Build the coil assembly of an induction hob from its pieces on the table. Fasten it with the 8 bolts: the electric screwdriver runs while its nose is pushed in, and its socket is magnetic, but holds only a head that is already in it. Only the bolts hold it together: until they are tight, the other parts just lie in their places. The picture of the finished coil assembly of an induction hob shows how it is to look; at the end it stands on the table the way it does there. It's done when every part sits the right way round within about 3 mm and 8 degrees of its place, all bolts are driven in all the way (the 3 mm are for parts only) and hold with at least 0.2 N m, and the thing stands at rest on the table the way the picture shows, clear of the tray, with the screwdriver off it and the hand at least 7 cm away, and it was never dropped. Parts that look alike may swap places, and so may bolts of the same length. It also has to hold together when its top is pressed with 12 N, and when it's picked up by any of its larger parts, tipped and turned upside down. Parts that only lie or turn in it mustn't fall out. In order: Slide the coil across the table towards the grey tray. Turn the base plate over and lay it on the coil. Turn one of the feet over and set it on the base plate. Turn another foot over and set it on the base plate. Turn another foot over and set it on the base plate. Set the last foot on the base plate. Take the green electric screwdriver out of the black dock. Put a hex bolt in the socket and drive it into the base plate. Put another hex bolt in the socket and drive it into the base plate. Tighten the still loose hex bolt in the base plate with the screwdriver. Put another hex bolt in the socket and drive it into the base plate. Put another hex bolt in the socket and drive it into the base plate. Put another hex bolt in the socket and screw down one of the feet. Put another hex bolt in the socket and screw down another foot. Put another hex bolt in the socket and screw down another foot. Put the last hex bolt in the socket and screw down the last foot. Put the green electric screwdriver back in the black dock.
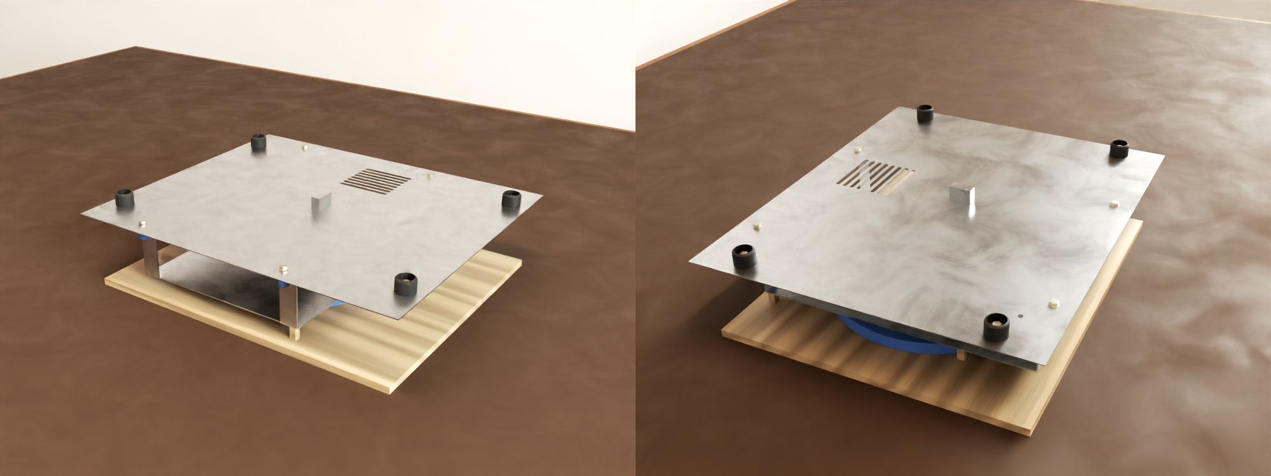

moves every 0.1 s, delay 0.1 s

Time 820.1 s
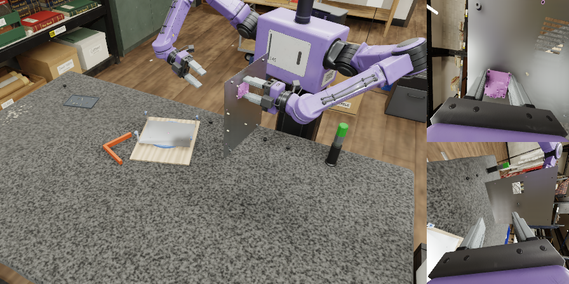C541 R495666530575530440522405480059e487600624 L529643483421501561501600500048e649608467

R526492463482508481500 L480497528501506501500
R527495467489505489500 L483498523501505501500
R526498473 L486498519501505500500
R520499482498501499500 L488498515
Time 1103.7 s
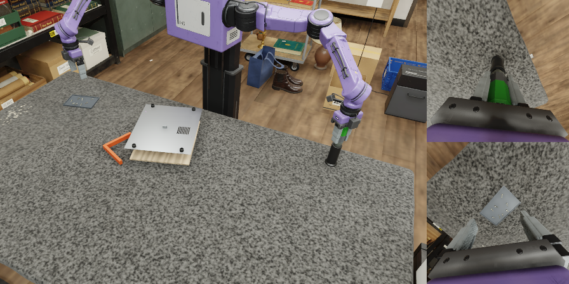C541 R346696592499600500569501427094e369609666 L626702484500600501592500538033e608620562

L499472501
L499467501
L499464500
L500460500500500501500e502497507
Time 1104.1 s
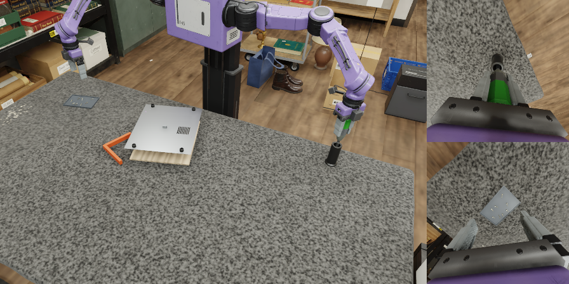C541 R346696592499600500569501427094e369609666 L626692484500600500592500538033e608618564

L500460499
L500462500
L500467500
L500472500
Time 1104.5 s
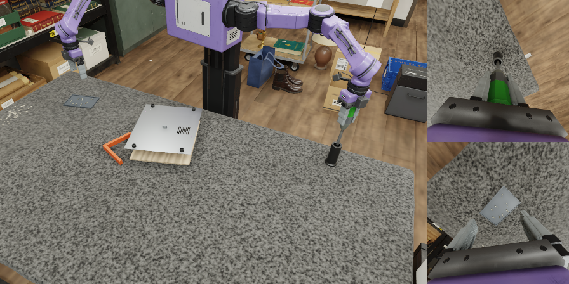C541 R346696592499600500569501427094e369609666 L626679484499600500592501538033e609616566

L500481500
L499490500
hold
hold
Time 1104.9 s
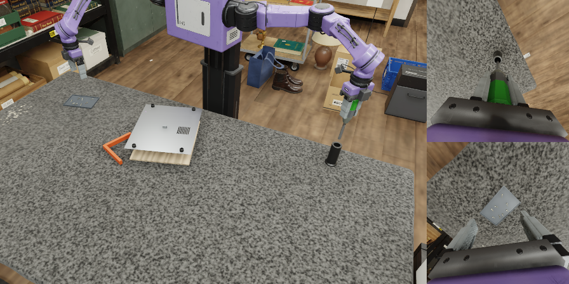C541 R346696592499600500569501427094e369609666 L626673484499600500592501538033e609615566

hold
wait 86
R500502500500501500460 L499498501
R502510499499505500460 L495498501499501500500
R503520498499509501460 L489497501499502500500
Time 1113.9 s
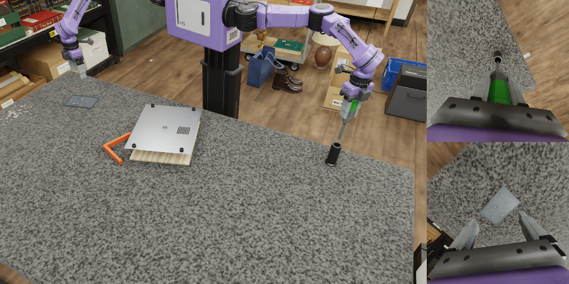C541 R346696592499600500568501427071e369609666 L626673484499600500592501538033e609615566

R505532497499514501460 L479497501500503500500
R505541496499518502460 L470496501500504500500
R505546496498519502460e497512482 L459495502500505500500
R505546497498517502460 L451494502500506500500e501497505
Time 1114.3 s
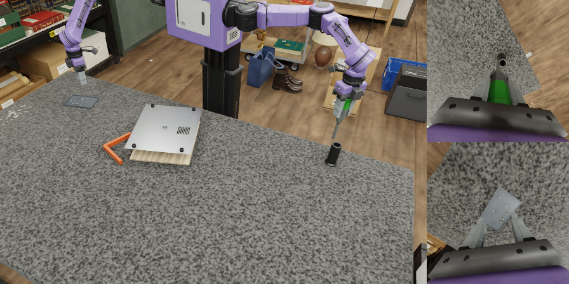C541 R348707591498600500554501416040e368610662 L618672484500600500594501534033e609614568

R503538499499511501487 L442492501500507501500
R502529500 L436492500500507501500
R499518500499502500500 L432493499500508501500
R499513500 L431495500501508500500
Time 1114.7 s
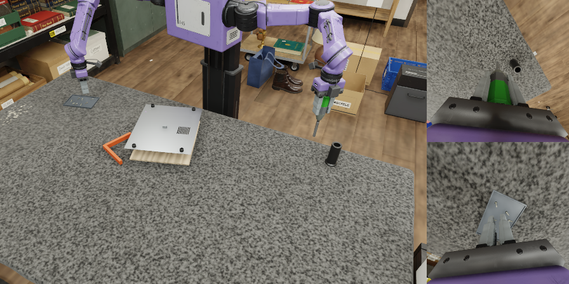C541 R349720590496600499543501410012e368615657 L598670485499600499596501527033e609613569

R499509500 L431494501501509500500
R500507500 L432492502500509501500
R500504501 L432493503500509501500
L433494504500509501500
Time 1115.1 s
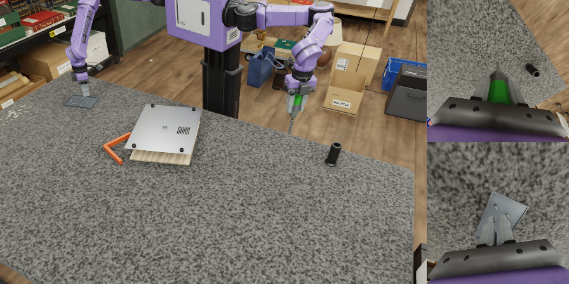C541 R348723590497600499543500410012e368617655 L574668485500600500599500516033e608613564

L432495505500509500500
L432496506500509500500
L431497510500510501500
L432497514500510501500
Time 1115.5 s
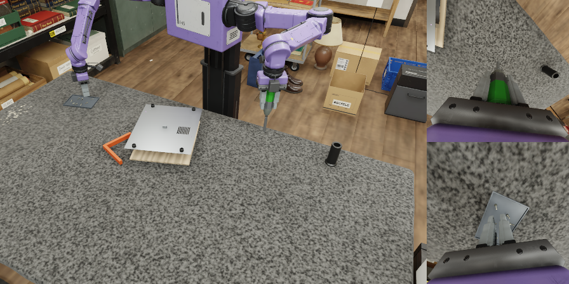C541 R348723590497600499543500410012e368617655 L551667487500600500600500505033e604615554

L432497517500511501500
L433496519500511500500
L434497520500511500500
L434498521500511500500
